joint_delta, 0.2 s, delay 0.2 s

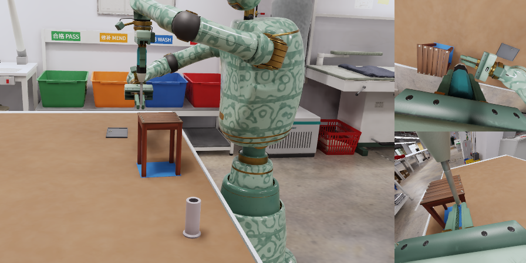R joints 68 36 -79 95 -65 41 -78, 482 21 210, 0 94 -35, 100 0 1, 7. L joints 112 15 -85 85 -120 124 30, 480 33 373, 0 0 -100, 2 -100 0, 34. Torso joints 326. Base. Camera 620 1620 588, -21 -94 -28, -98 21 5

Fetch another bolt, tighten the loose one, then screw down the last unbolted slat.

R524536472514499494618502 L513523498509507508482466 B500500500
